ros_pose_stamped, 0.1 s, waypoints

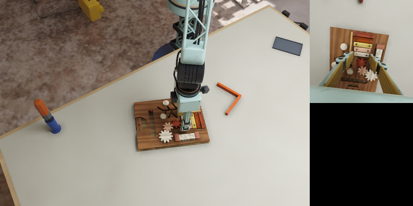R 649 -521 55, -1 0 -100, 90 -43 -1, 66. Base. Camera 1098 -937 1103, -47 29 -83, 54 84 -1
pose: {position: {x: 0.6494, y: -0.5211, z: 0.0548}, orientation: {x: -0.845, y: -0.534, z: 0.004, w: 0.004}}
gripper: {position: 0.0659}
base: {forward: 0.0000, left: 0.0000, turn_left: 0.000}

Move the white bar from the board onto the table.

pose: {position: {x: 0.6494, y: -0.5211, z: 0.0549}, orientation: {x: -0.845, y: -0.534, z: 0.004, w: 0.004}}
gripper: {position: 0.0258}
base: {forward: -0.0002, left: 0.0001, turn_left: 0.000}
